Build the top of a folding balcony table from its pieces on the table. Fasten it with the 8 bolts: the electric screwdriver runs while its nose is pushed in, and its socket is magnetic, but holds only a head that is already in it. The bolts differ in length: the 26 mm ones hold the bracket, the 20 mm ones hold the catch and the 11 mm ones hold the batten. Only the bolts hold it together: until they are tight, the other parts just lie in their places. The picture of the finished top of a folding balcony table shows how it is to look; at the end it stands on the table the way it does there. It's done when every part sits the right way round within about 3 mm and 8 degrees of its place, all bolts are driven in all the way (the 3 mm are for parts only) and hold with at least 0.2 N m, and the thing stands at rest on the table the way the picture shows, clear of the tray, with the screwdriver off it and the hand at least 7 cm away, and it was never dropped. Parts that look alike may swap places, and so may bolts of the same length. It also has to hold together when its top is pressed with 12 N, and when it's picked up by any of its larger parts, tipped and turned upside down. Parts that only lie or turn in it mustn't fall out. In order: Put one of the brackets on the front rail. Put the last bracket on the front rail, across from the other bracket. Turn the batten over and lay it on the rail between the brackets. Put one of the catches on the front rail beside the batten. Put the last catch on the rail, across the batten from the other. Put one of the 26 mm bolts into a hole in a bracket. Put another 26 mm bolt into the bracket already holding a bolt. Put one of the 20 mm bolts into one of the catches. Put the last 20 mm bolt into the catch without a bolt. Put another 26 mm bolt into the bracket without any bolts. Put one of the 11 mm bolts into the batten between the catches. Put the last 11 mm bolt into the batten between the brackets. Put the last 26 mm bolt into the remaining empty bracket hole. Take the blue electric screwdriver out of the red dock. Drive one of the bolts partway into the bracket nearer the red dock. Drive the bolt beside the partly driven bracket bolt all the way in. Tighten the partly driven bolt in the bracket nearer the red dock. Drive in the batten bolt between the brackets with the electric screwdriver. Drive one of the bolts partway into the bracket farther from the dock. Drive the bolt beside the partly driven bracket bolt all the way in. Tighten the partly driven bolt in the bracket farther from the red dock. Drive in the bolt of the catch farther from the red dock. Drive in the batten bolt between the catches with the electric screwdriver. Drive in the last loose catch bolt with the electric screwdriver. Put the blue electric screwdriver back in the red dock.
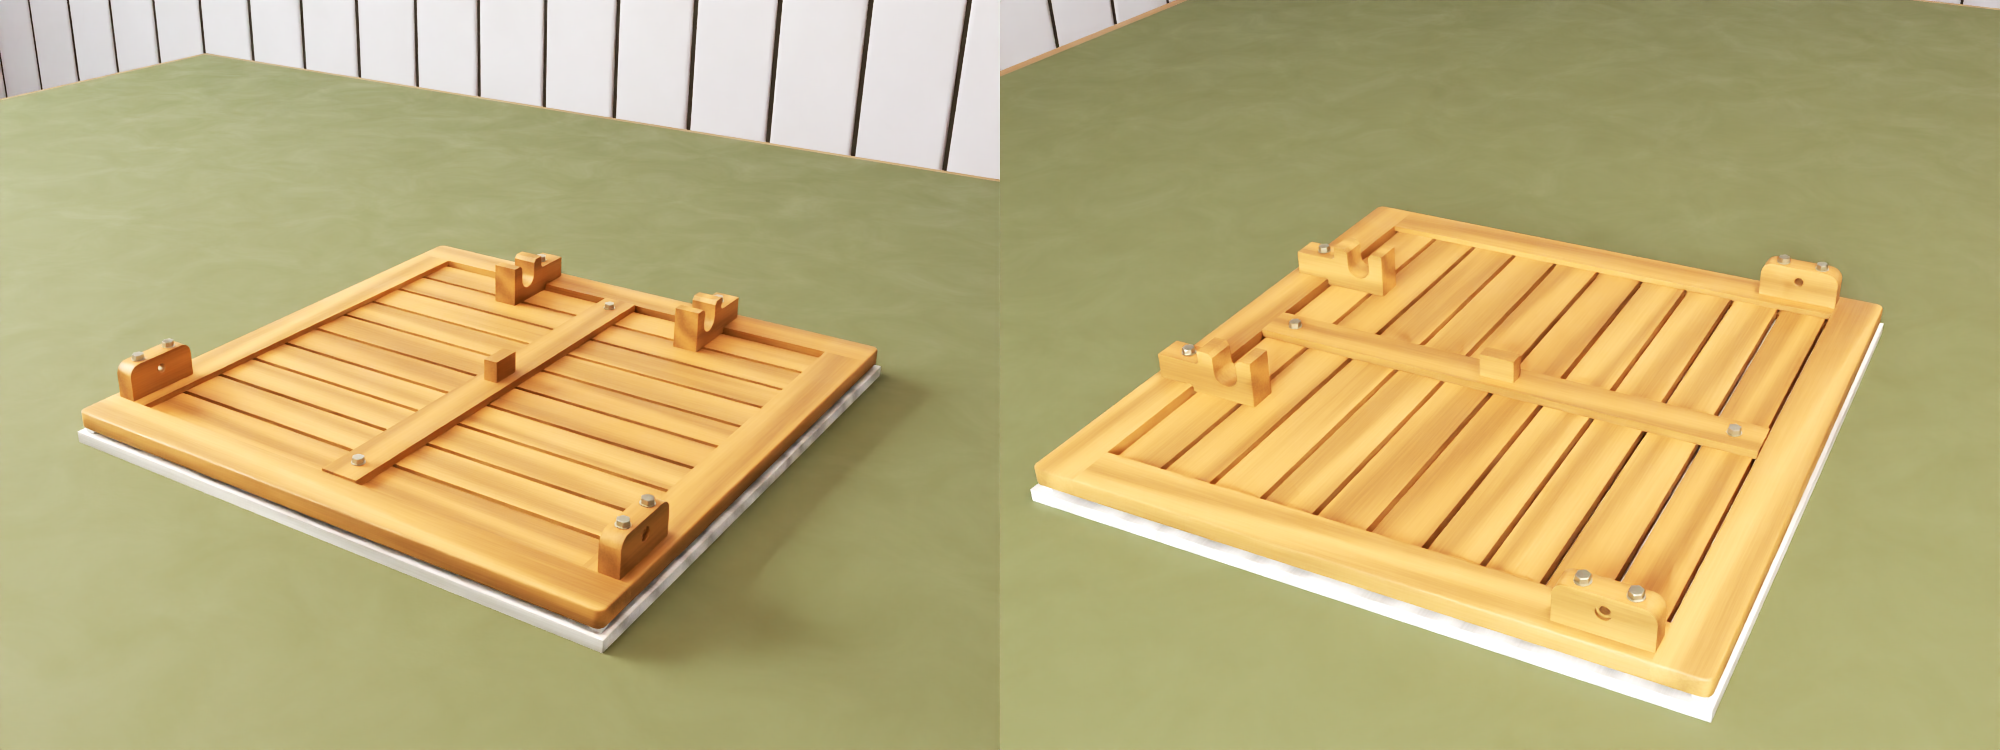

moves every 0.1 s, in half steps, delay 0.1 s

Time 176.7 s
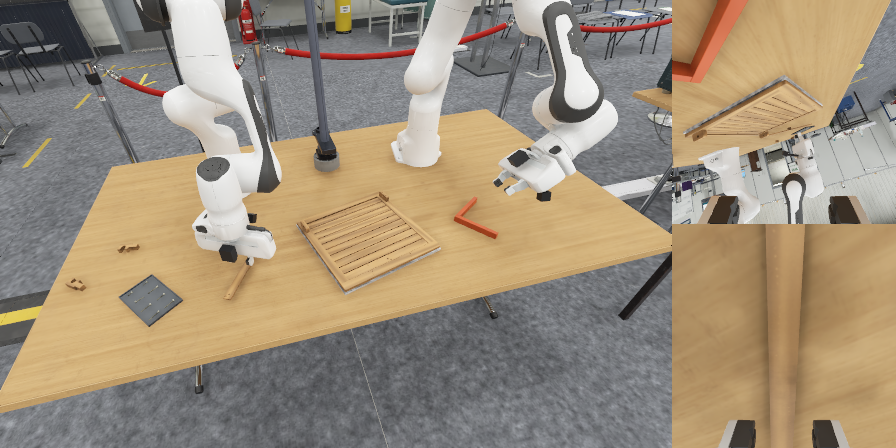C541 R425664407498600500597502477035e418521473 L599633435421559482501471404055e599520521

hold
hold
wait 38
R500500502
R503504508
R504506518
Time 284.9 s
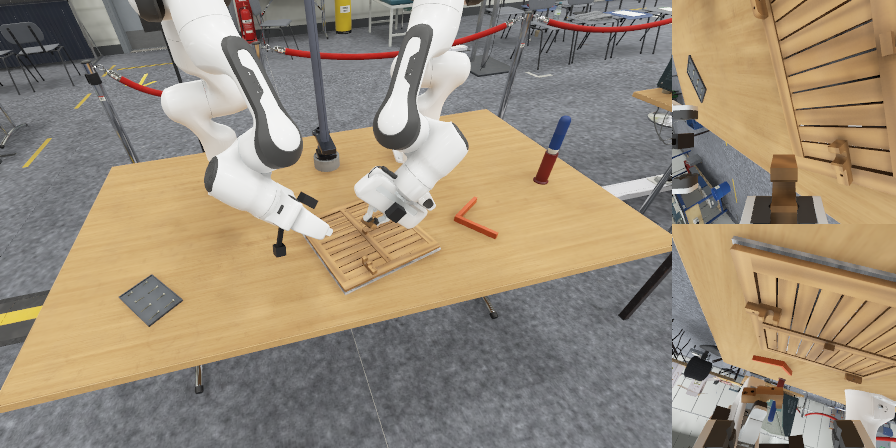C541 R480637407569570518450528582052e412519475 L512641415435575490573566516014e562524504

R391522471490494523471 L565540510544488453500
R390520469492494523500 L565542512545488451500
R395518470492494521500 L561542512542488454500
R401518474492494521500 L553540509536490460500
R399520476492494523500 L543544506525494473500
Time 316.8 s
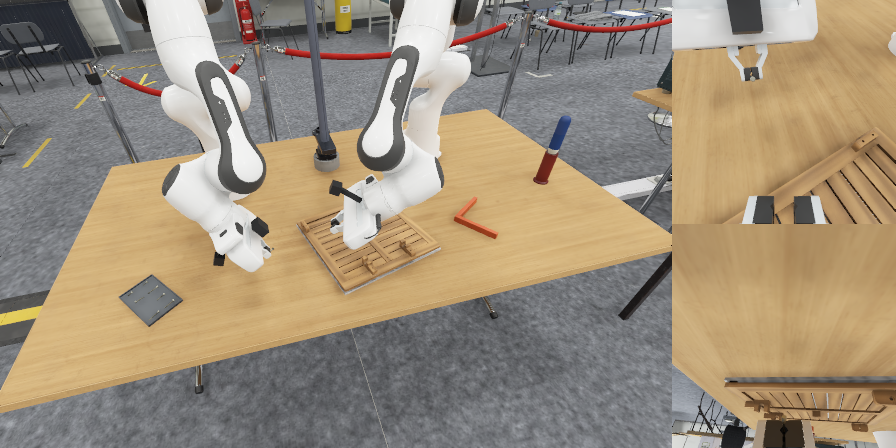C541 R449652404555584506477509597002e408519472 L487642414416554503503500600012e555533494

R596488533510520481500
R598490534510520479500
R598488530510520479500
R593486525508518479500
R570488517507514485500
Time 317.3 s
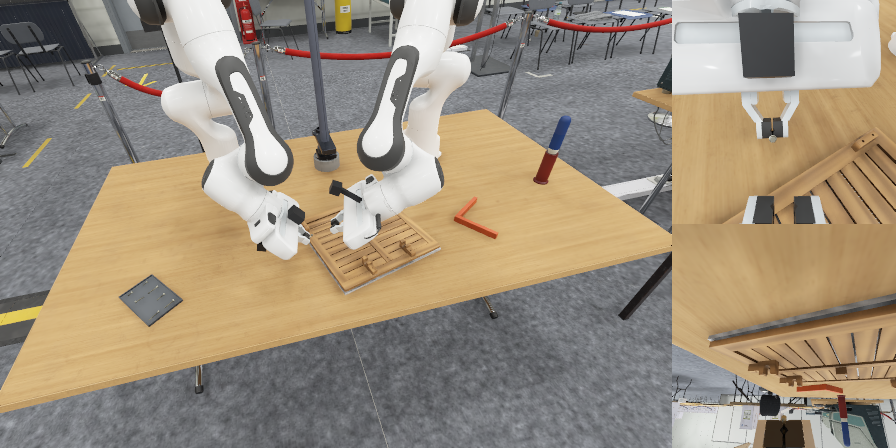C541 R474649412569572500496503600002e413520474 L487642414416554503503500600012e555533494

R543494512503510490500
R520496504
hold
hold
R498500500502500500500
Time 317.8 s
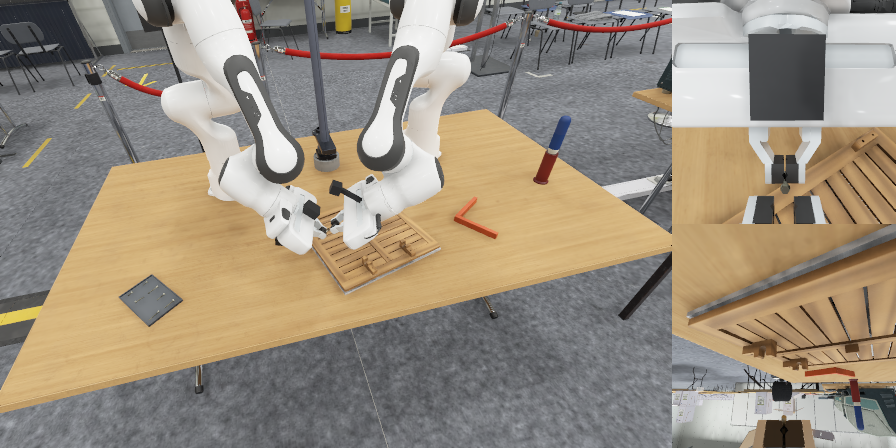C541 R483648414574568497503501600002e415520474 L487642414416554503503500600012e555533494

hold
hold
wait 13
L496502500
L494506501
L490508503
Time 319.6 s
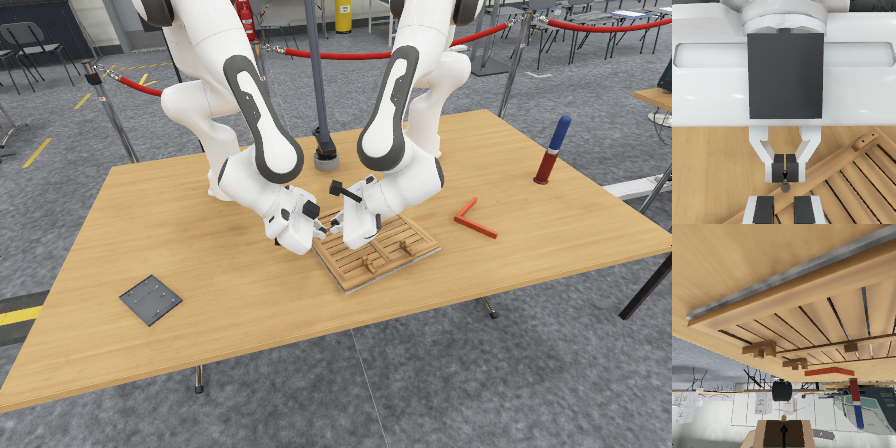C541 R482648414574568498503500600002e415520474 L487642414416554503503500600012e555533494

L490508501
L490506501
L492506501
L494504501
L496504500
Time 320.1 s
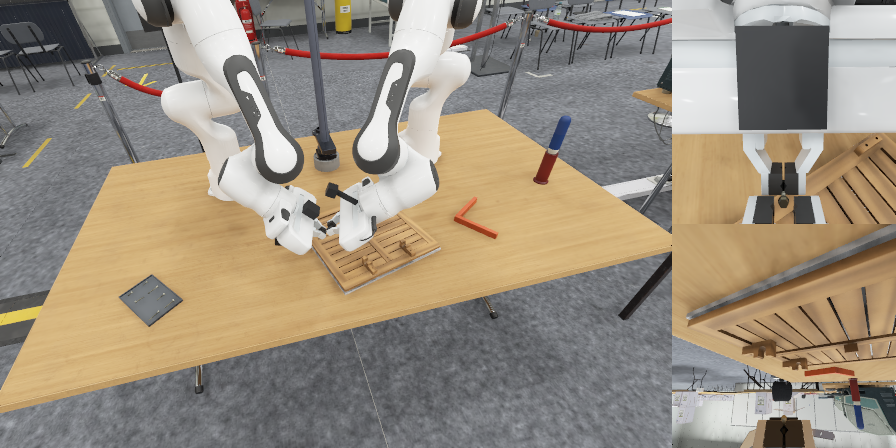C541 R482648414574568498503500600002e415520474 L484644414416554503503500600012e554535493

hold
L498502500
L500500500500500500488
L500500500
hold
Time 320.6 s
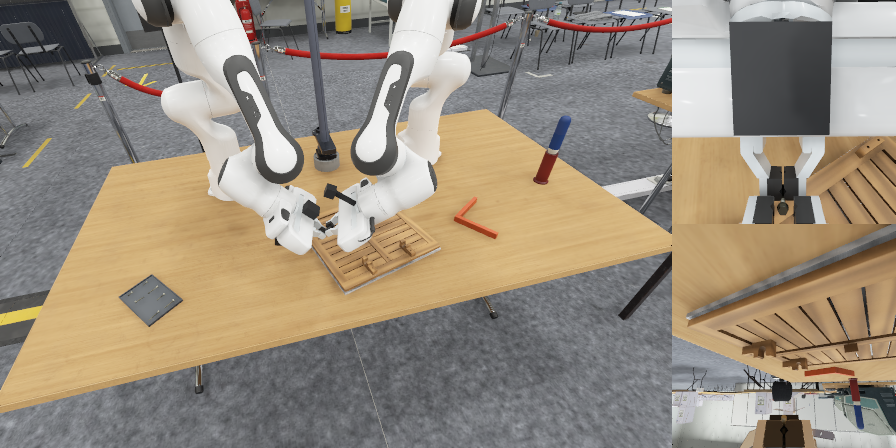C541 R482648414574568498503500600002e415520474 L484644414416554503503500600012e554535493

hold
hold
hold
hold
hold
L500500500
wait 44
R500500500500500500514
R500500500500500500507
hold
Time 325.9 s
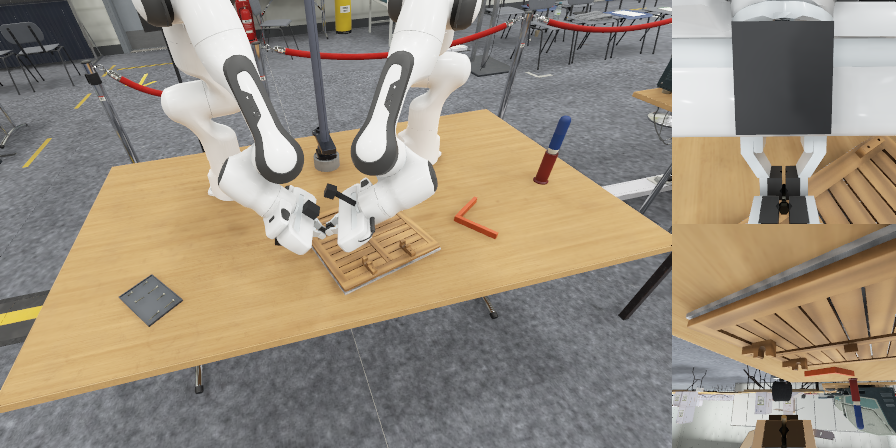C541 R482648414574568498503500600010e415520474 L484644414416554503503500600006e554535493

hold
hold
R492498499
R480496500
R457494496498496504500 L495502509499504494500
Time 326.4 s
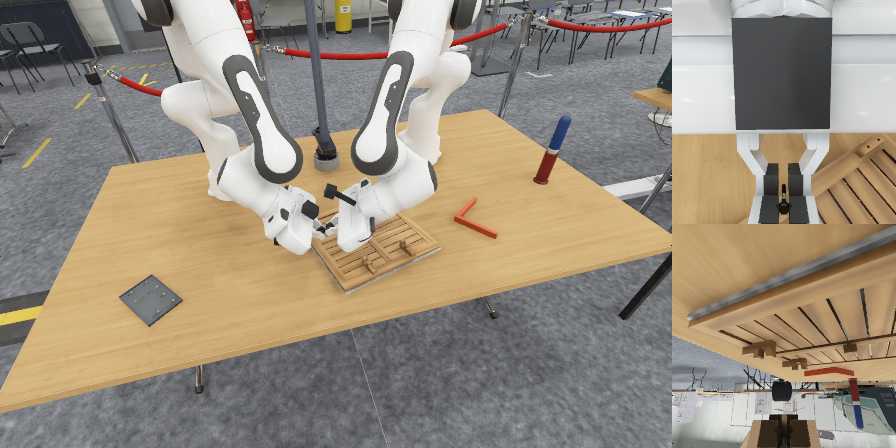C541 R481648414574568498503500600007e415520474 L484644414416554503503500600006e554535493

R439494494497492508500 L490504519497512486500
R416500486493486513500 L478504536491524475500
R402506484492482519500 L471506551488532465500
R394512481490478523500 L460508562486538459500
R394512481490476525500 L456510567483542455500
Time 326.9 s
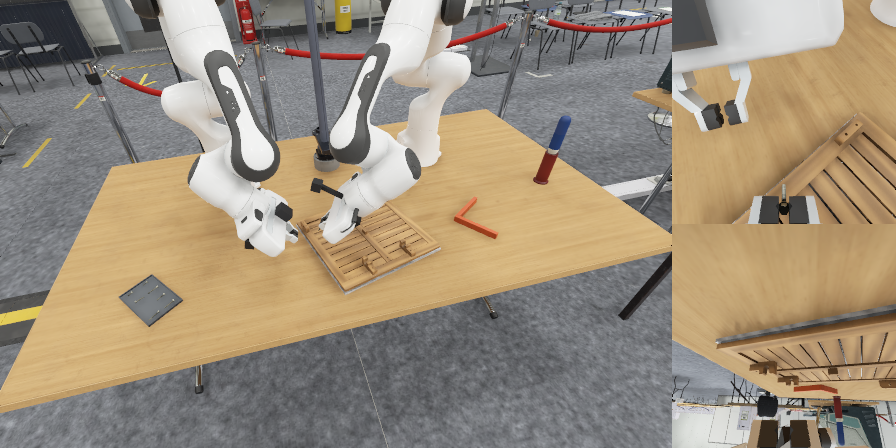C541 R462648411566575502491505599007e410517477 L479645423429569513522504598006e550533497

R390516481490476525500 L454510567483544451500
R392514481490476525500 L452512567483544451500
R392516481490476525500 L462520558486538459500
R392514481488476525500 L471528547489528471500
R389514479488476525500 L483536532492514485500
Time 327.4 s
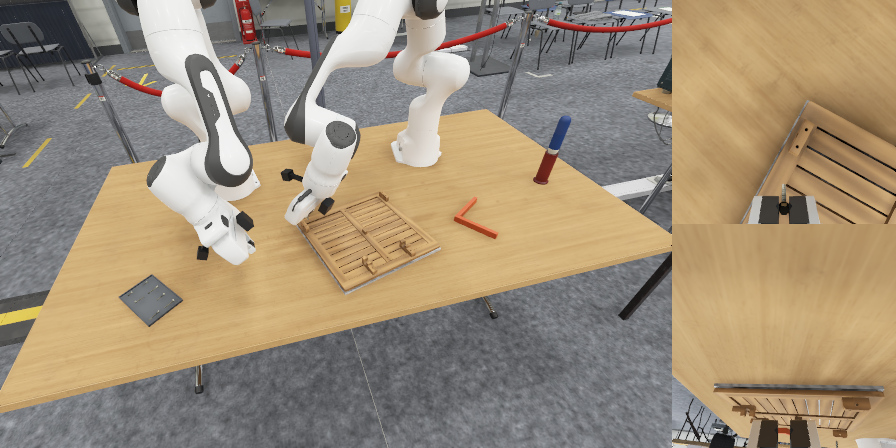C541 R433651406547588507467509594007e404517477 L469649439467592521556501583006e539531505

R389512477488476525500 L486542523497506492500
R389510475490476525500 L493536515
R389508475490476525500 L495524509500500500500
R389508475488478525500 L498512502
R391512477488476525500
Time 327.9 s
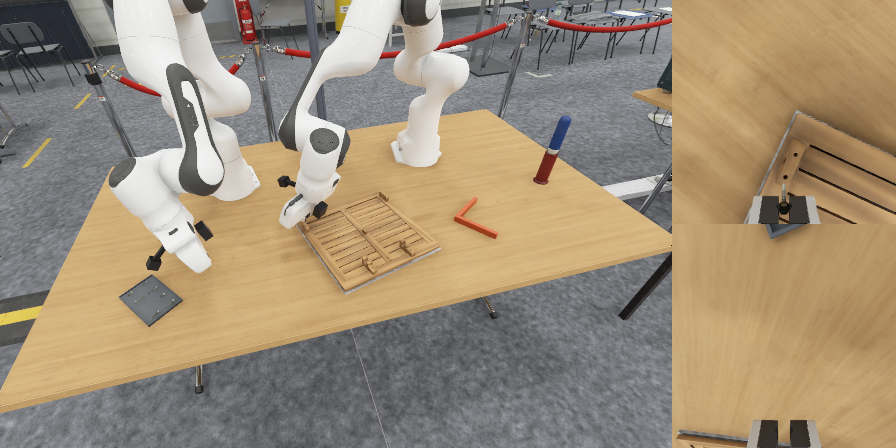C541 R404654401525597507445508583007e399517475 L466657443473594521560500580006e534534505

R391512479488476525500 L500500500
R393510479488476525500
R397516478490480523500
R407526479492484519500e494522460
R426544485495490513500
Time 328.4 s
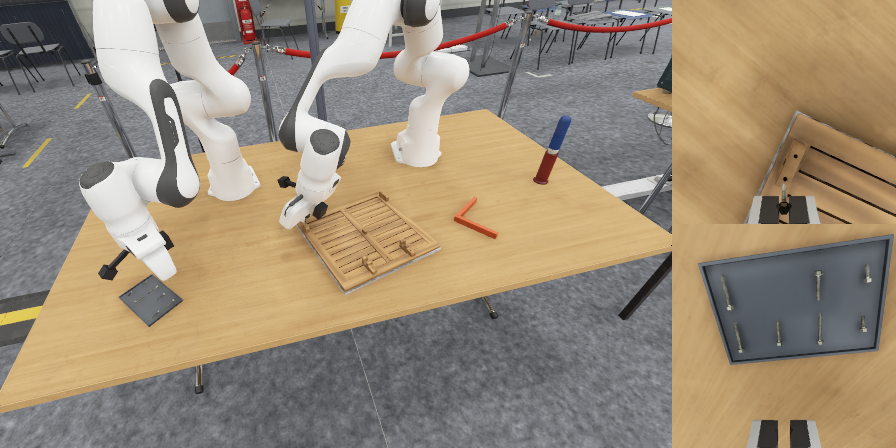C541 R377657395503600501428502570007e395520470 L466658443473594521560500580006e534534505

R446552487
R465548493
R479532494
R492516497
hold
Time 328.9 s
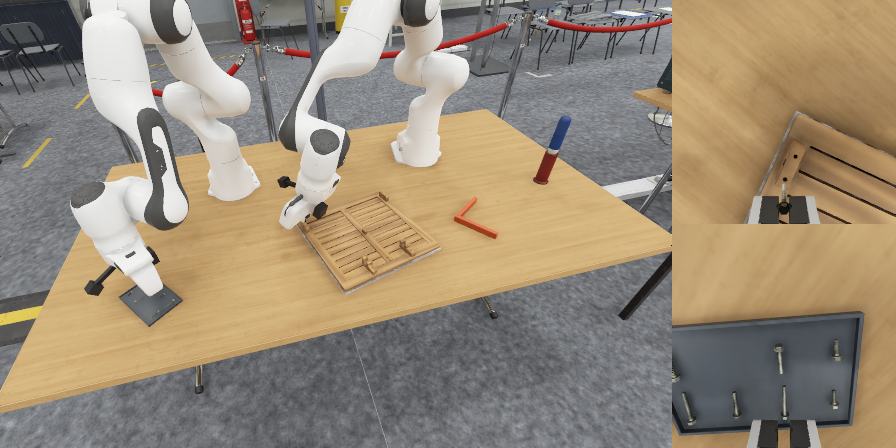C541 R366668393500600500426500567007e392527459 L466658443473594521560500580006e533534505

hold
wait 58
L500502502
L498504504
L498506504
L498506502
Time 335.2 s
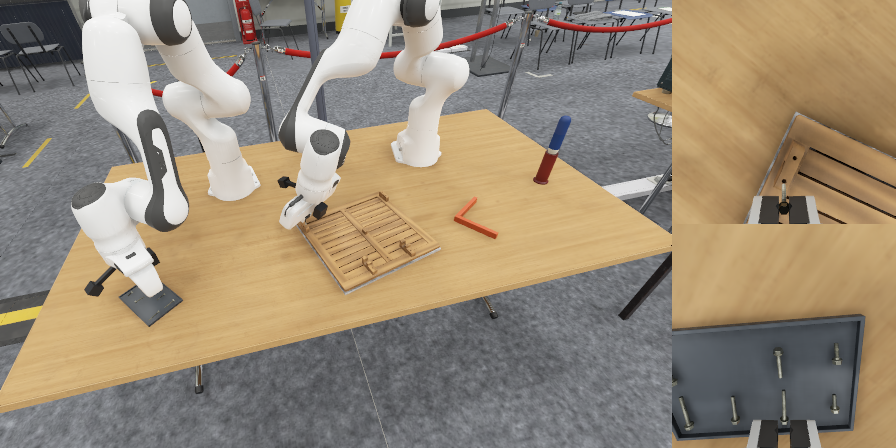C541 R366668393500600499426500567007e392527458 L466658444473594521560500580006e533534505

hold
L500504500
L500506500
L500508500
L500508500
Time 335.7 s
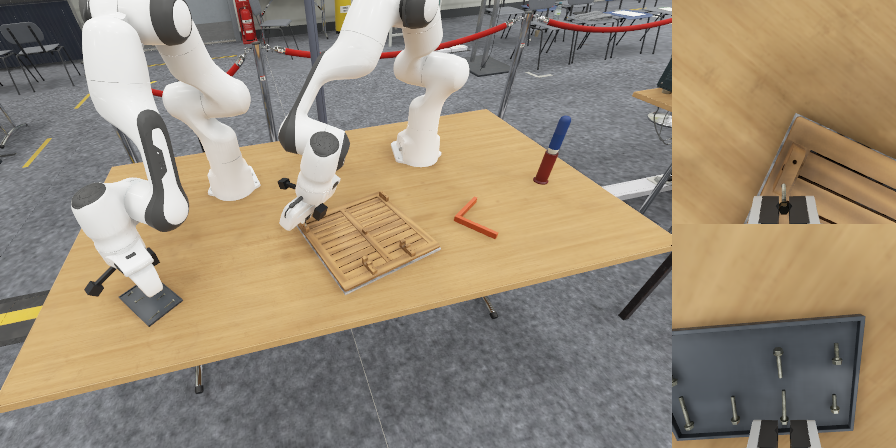C541 R366668393500600499426500567007e392527458 L466660444473594521560500580006e533535504

L500510498
L500512498
L500510500
L500510502
L500510502
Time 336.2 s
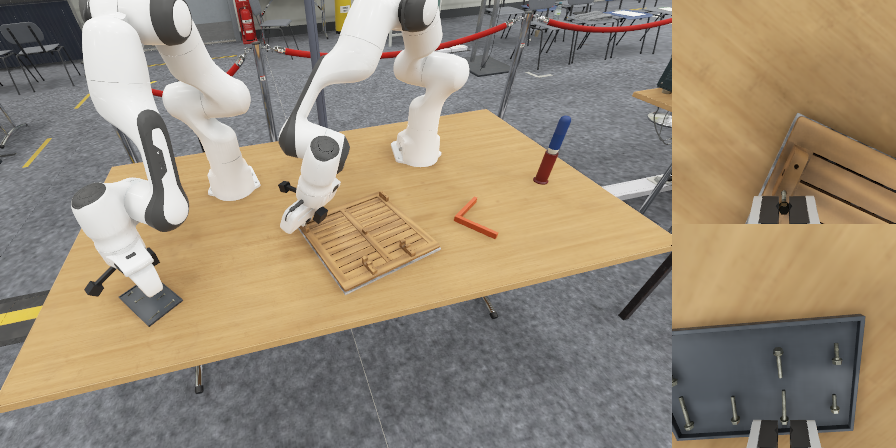C541 R366668393499600499426500567007e392527458 L466662444473594521560500580006e532537503

L500508500
L498504498
L498504500
L498506500
hold
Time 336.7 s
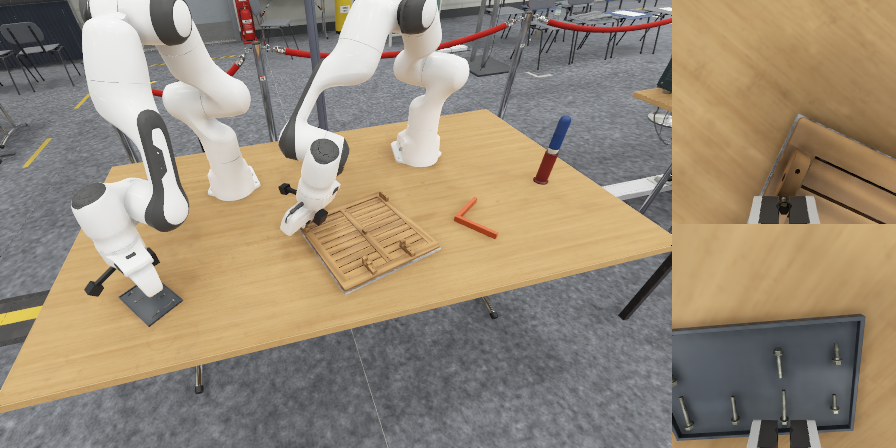C541 R366668393499600499426500567007e392527458 L466664444473594521560500580006e532538503

L500502500
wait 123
L500502500500500500514
L500502500500500500506
hold
hold
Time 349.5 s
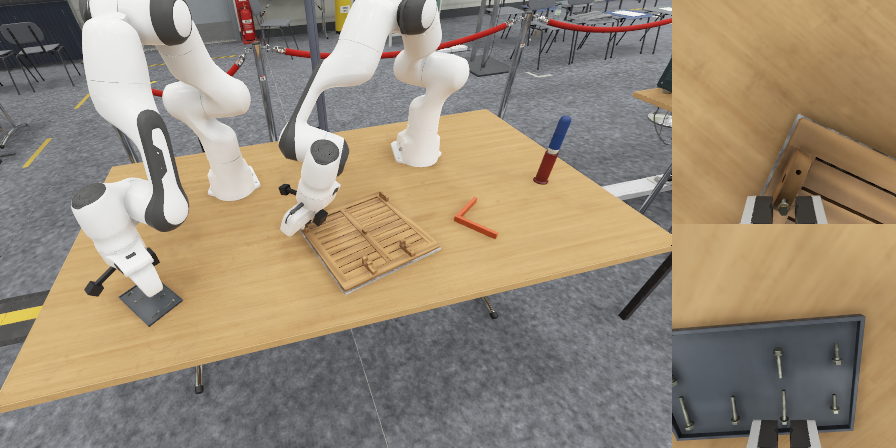C541 R366668393500600499426500567007e392527458 L466665444473594521560500580012e531538502

R500502500 L500498500
R500506500 L500494500
R500514500500498500500 L500484502
R502520502 L498470502
R502522502500498500500 L498460502
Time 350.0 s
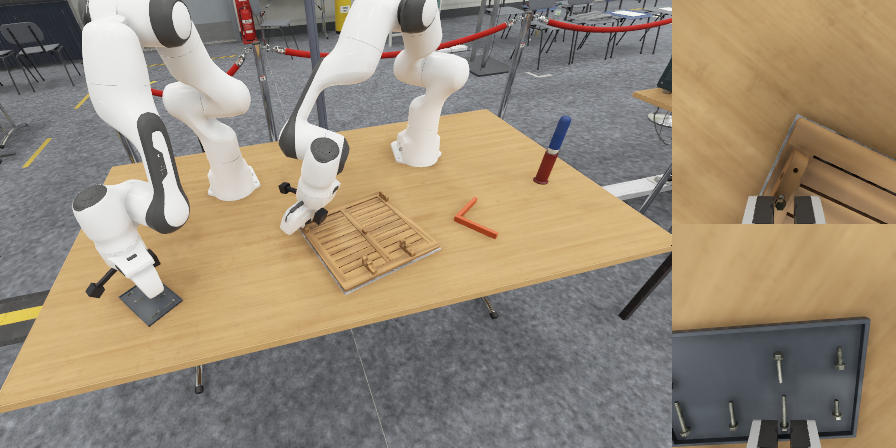C541 R366670393500600500426500567007e392528457 L466662444473594521560500580012e532537503

R502516500 L500464500
R500512502500498500500 L500474500
R500508502
R500506500 L500496500
R500504500
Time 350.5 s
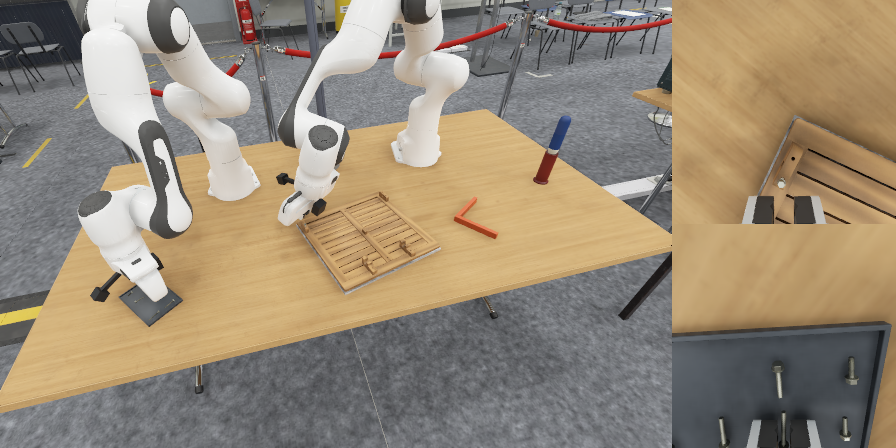C541 R366673393500600500425500566007e391530455 L465656444473594521560500580012e534533506

R500502500
R500502500
hold
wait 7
R500500500500500500493
hold
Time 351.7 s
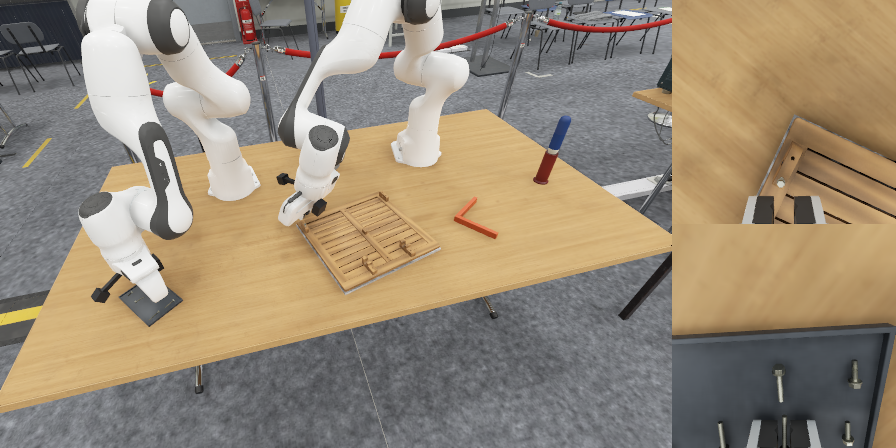C541 R366674393500600499425500566007e391531454 L465656444473594521560500580012e534533506

hold
hold
hold
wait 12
R500498500 L502500498500498502500
R504492500 L509494491503494506500
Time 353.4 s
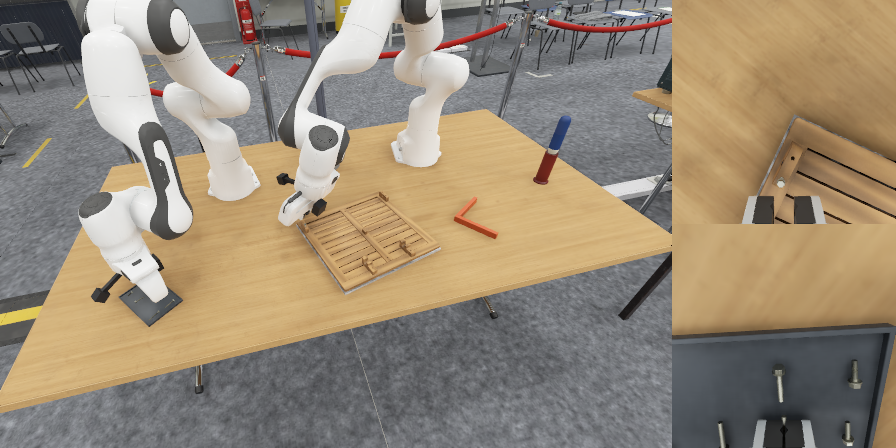C541 R366674393500600499425500566002e391531454 L465656444472594521560500580012e534533506

R508482501 L520486478505488514500e516494496
R517462504 L534476462506480523500
R527448505500502498500 L547472449509472531500
R545450506502506496500 L558464438514466537500
R561464510505510491500 L562458436516462541500
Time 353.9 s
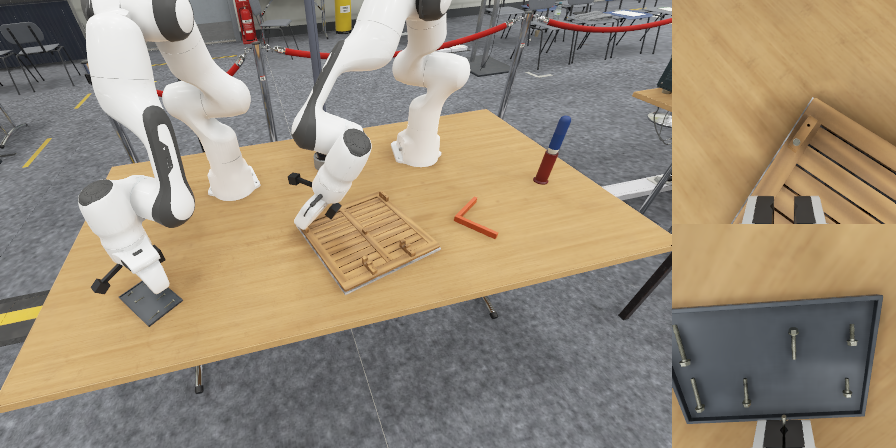C541 R370666394500600499426501567002e393526460 L473651435453586519545505589012e540531504

R578476514509514485500 L563456431514462541500
R586482517508518481500 L563456431514462541500
R596486518510520479500 L556462434514464539500
R602486520510520477500 L546470441512468535500
R601486520510520477500 L516490460509478525500
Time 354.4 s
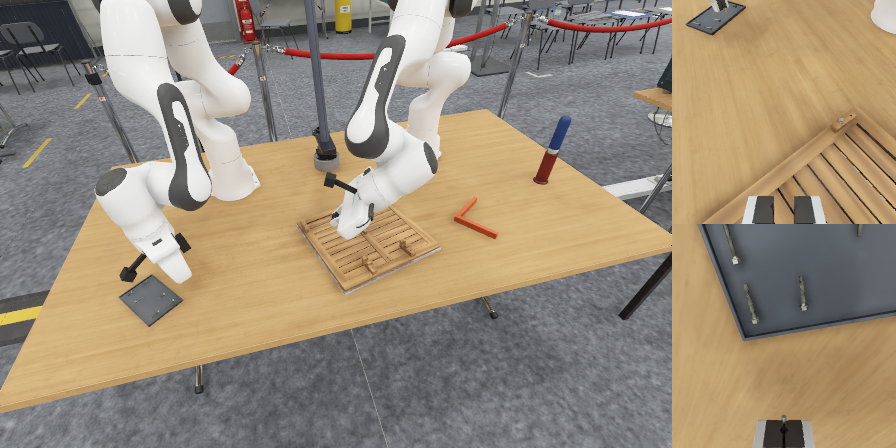C541 R392660398515599505437506578002e396521468 L489640418422562507511503599012e554530499

R595486521508520479500 L490506479506488516500
R596486518510520479500 L475514492
R602486520510520479500 L482514498
R602486518510520479500 L488508499
R598486516508520479500
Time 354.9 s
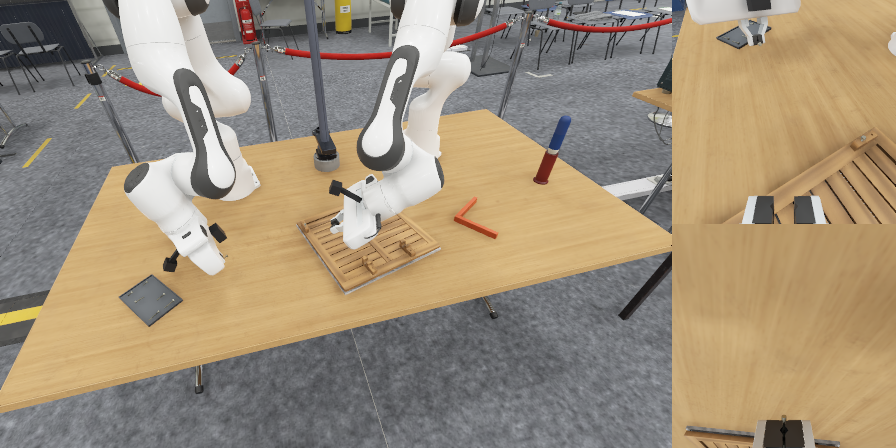C541 R418656403534594508455509589002e400519472 L487642414416554503503500600012e555533494

R594488517508520479500
R596488516508520479500e523500508
R602486518510520479500
R606486517510520479500
R602488516508520479500
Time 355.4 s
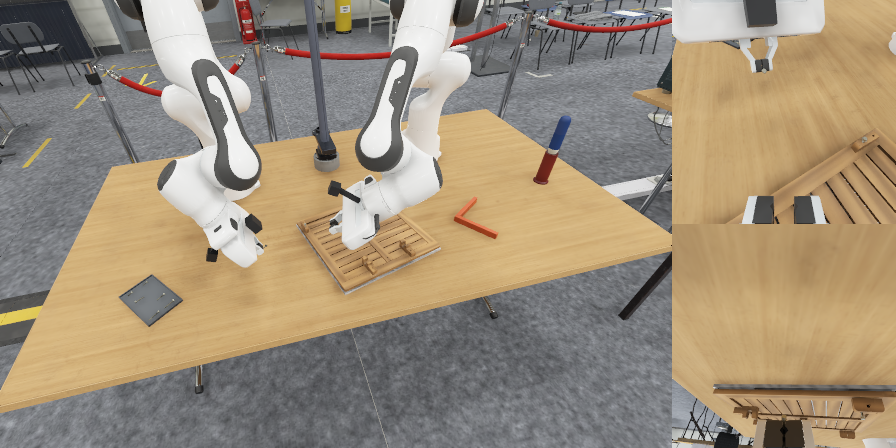C541 R444653408551586506474508596002e405518474 L486642414416554503503500600012e555534494

R596490516508520479500
R594488517508518479500
R594486515508518479500
R594486515508520479500
R588488517508518481500
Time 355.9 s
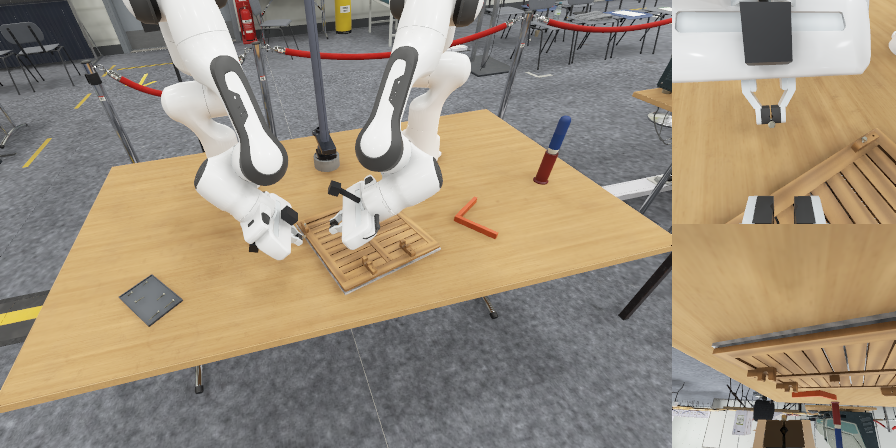C541 R469650411567574501493504600002e410519474 L486642414416554503503500600012e555534494

R568490513507514485500
R543492508503508490500
R520496502502504496500
hold
hold
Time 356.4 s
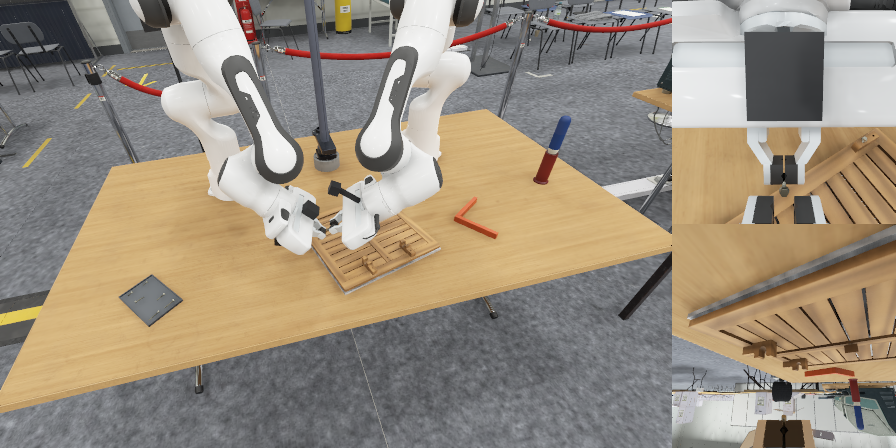C541 R482648414573568498503500600002e414520473 L486642414416554503503500600012e555534494

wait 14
L498500500
L496502498
L492506499
L492510501
L492508501
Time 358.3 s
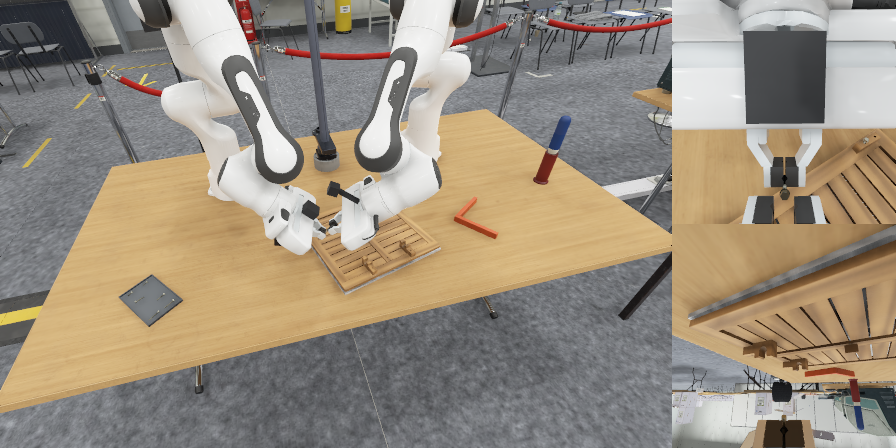C541 R482648414573568498503500600002e414520473 L486643414416554503503500600012e555534494

L494506501
hold
L496502500
hold
hold
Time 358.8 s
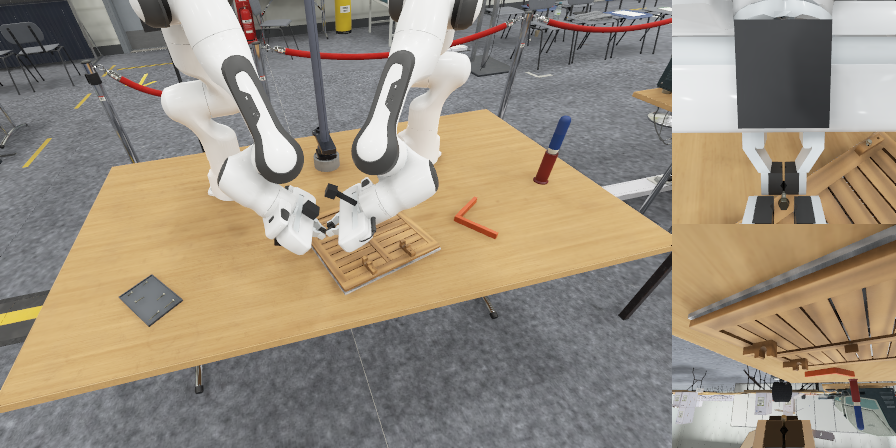C541 R482648414573568498503500600002e414520473 L484644414416554503503500600012e554535493

L498500500
L498500500500500502488
hold
L502500500
hold
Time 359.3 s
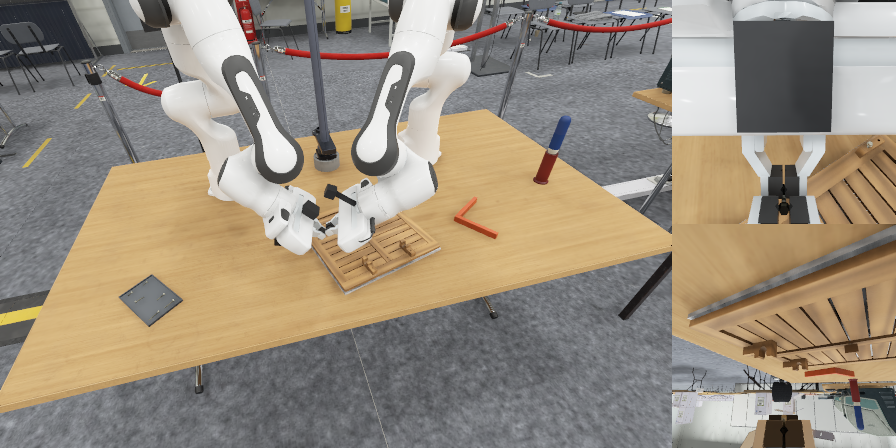C541 R482648414573568498503500600002e414520473 L484644414415553503503500600006e554535493

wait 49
R500500500500500500514
R500500500500500500507
hold
hold
hold
R494498501
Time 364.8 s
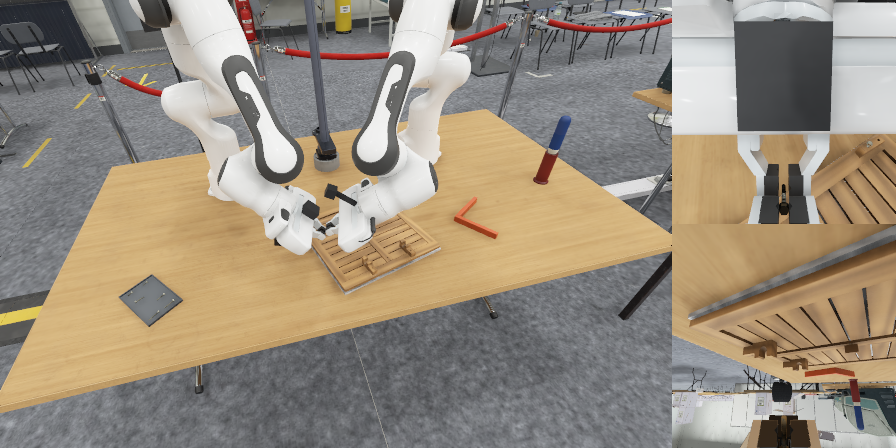C541 R482648414573568498503500600007e414520473 L484644414415553503503500600006e554535493

R484496500
R466496497498498502500 L495502509499504494500
R449496495496494504500 L488504519497510488500
R429500489495488511500 L474506539492520479500
R410504481494482519500 L465508556489530467500
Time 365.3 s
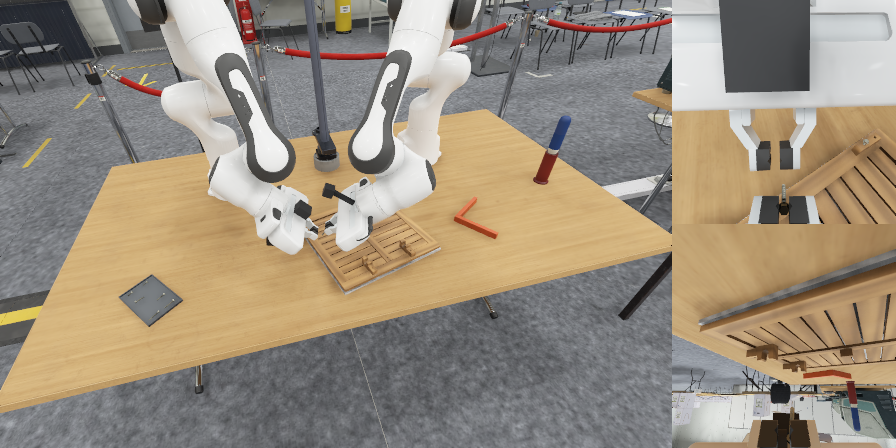C541 R476647414572569498501502600007e412519475 L483644416418556505507501600006e553535494

R399510476492478523500 L457510571486538459500
R401512474490476523500 L453510575483542453500
R401512472488476525500 L452512579483544451500
R399510470488476525500 L450512583483544449500
R393514471489476527500 L457518573484538457500
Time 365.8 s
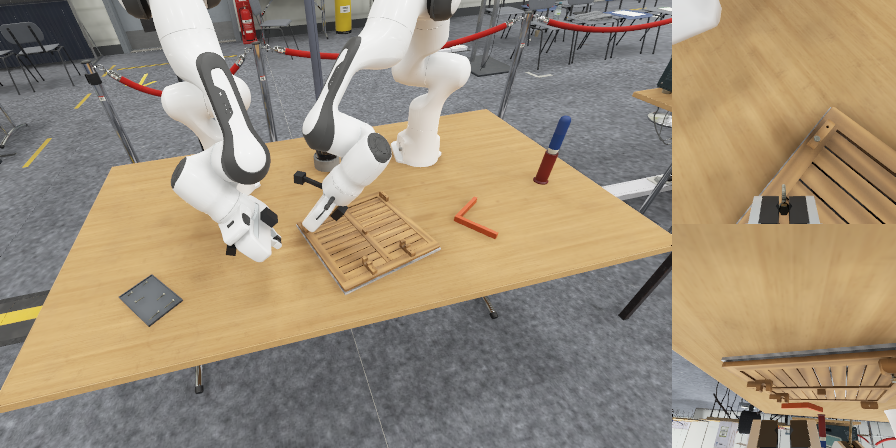C541 R451649408558581505480508598007e406517476 L472647433446582519540505592006e544531503

R391516473489476527500 L464524560489528469500
R395516474490476525500 L476536541494516482500
R399512474490476525500 L483544528497508492500
R399512472488476525500 L490538517
R395512470488476525500 L493526511
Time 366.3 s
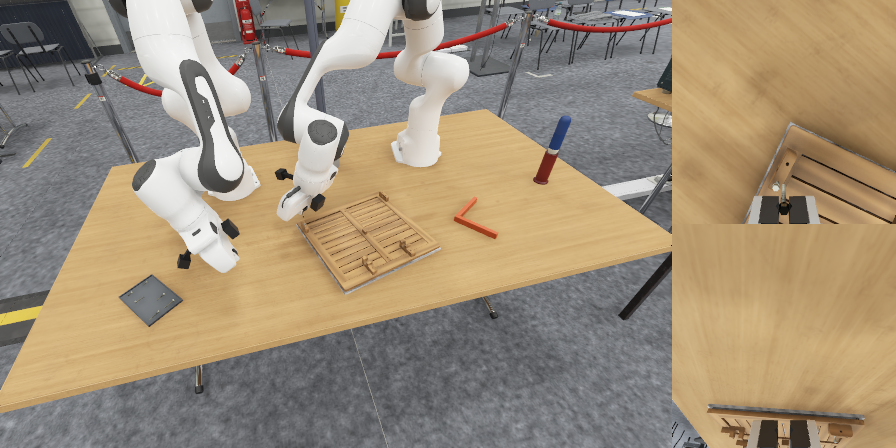C541 R423653401537593508457509590007e402518474 L464654447472594521560500580006e534532507

R391514471489476527500 L496510504
R391510473489474527500
R395508472488476525500 L500500500
R401508472488478525500
R409516475490480523500
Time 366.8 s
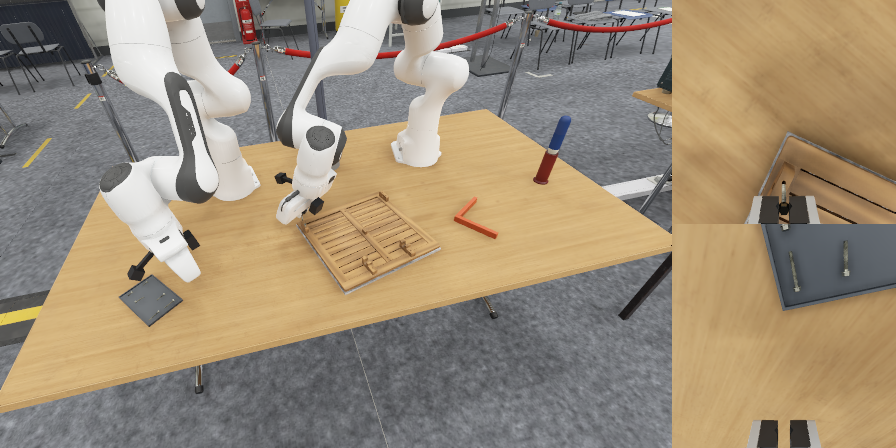C541 R396655393513599504436505576007e397520470 L463658448472594521560500580006e533533506

R417524476492482519500
R434540481495490511500
R450548483496496504500
R469548489e498532458
R479536494498500502500
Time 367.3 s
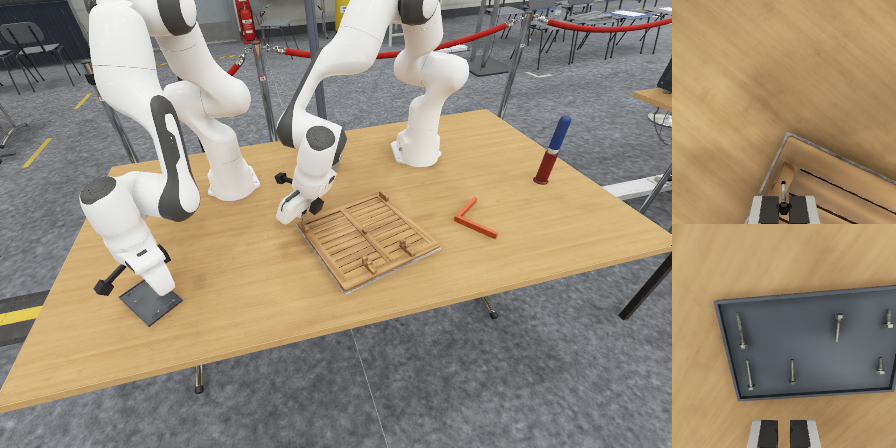C541 R376663388500600500426500567007e394525461 L463658448472594521560500580006e533533506

R490520497
hold
R500502500
hold
hold
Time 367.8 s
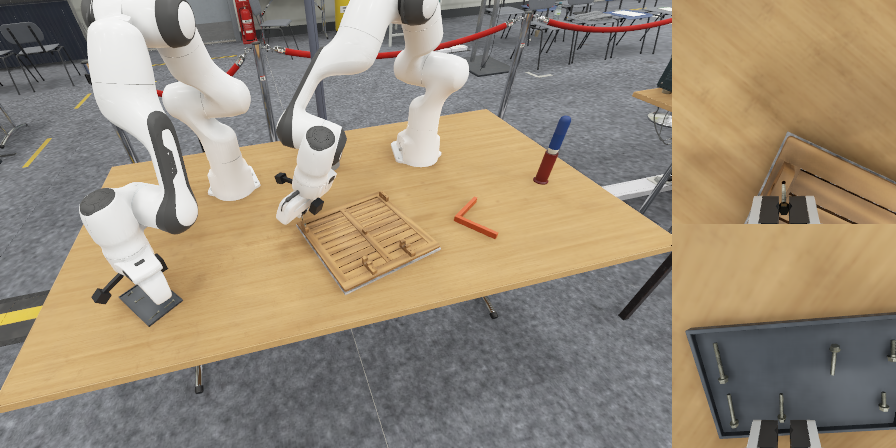C541 R373668387499600499426500567007e394528457 L463658448472594521560500580006e533533506

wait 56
L500502500500500498500
L500504500
L500506500498500498500
L500506500
L498506502
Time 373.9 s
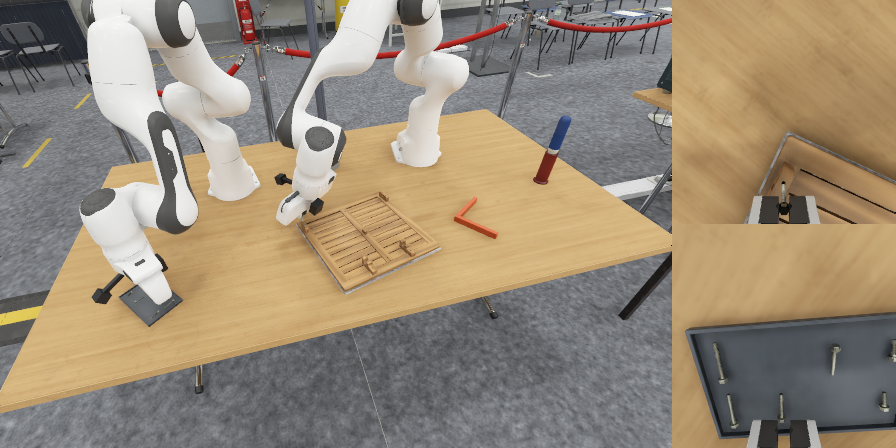C541 R373668387499600499426500567007e394529457 L463659448473594520560500580006e533534506

L500506502
L500506500
L500506500
L500508500
L500510500
